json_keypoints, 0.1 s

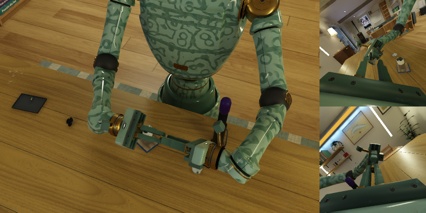R 580 78 219, 8 98 16, 89 0 -45, 10. L 584 107 225, -10 -99 -12, -71 16 -68, 29. Base. Camera 1075 285 989, -60 -25 -76, -37 93 -1
{"right": {"points": [569.8, -39.9, 199.5, 566.2, 78.1, 225.9, 593.2, 78.1, 212.4]}, "left": {"points": [597.0, 225.7, 240.0, 567.1, 111.2, 208.6, 601.8, 103.3, 241.7]}, "base": [0.0, 0.0, 0.000]}

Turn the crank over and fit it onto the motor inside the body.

{"right": {"points": [569.8, -39.8, 199.5, 566.9, 78.1, 225.6, 592.5, 78.1, 212.8]}, "left": {"points": [596.7, 225.4, 240.4, 571.1, 109.9, 213.0, 597.2, 104.0, 238.0]}}
